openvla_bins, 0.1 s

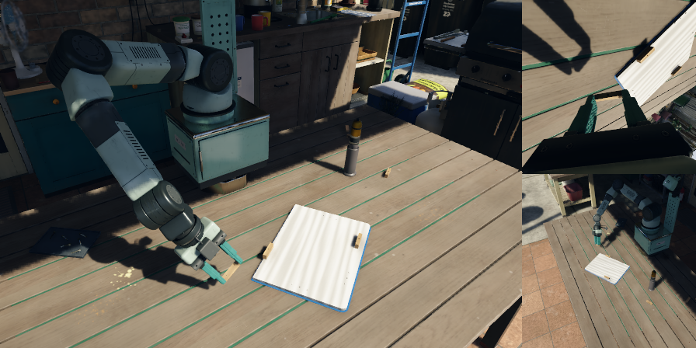R -74 208 818, 54 67 51, 63 -72 27, 46. Camera 697, 1 -84 -55

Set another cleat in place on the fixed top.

134 128 127 139 132 136 97
